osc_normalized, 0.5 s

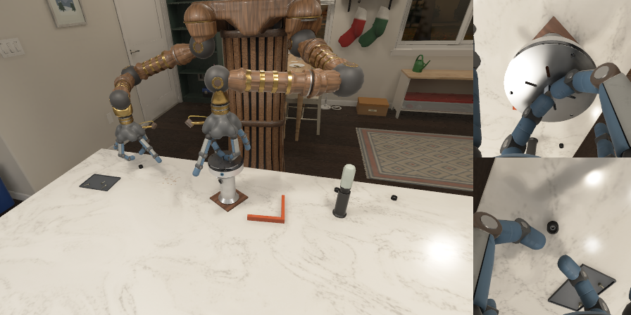R 478 -498 824, 0 0 -100, 95 -31 0, 30, tips 0 -25 163, 146 0 157, 0 25 163, -146 0 157. L 645 -19 953, 0 0 -100, -59 -81 0, 2, tips 0 11 162, 126 0 173, -1 -11 162, -116 0 177. Base. Camera 1384 189 1434, -83 -18 -53, -19 98 -5

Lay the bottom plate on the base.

[0.000, 0.000, 0.000, 0.000, 0.000, 0.000, 0.70, 0.000, 0.000, 0.000, 0.000, 0.000, 0.000, 0.000, 0.000, 0.000, 0.000, 0.000, 0.000, -0.005, 0.019, -0.063, -0.008, 0.011, 0.000, 1.00, 0.000, 0.000, 0.000, 0.000, 0.000, 0.000, 0.000, 0.000, 0.000, 0.000, 0.000, 0.000, 0.000, 0.000, 0.000]
